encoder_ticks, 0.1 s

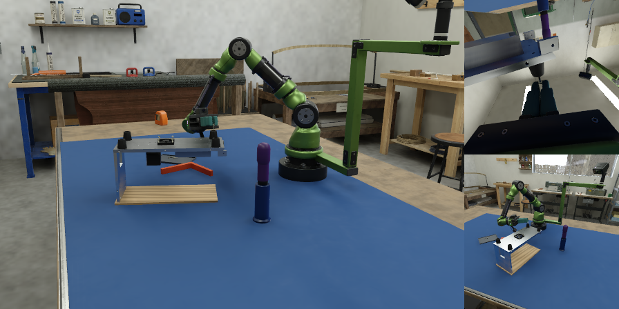R joints 31 41 1 111 3 154 141, 342 12 218, 0 97 22, -100 0 -1, 6. Camera 768 1223 473, -36 -89 -27, -93 38 1
2400,2520,2056,3306,2087,3795,3658,6

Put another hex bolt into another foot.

2401,2533,2055,3303,2087,3789,3652,6
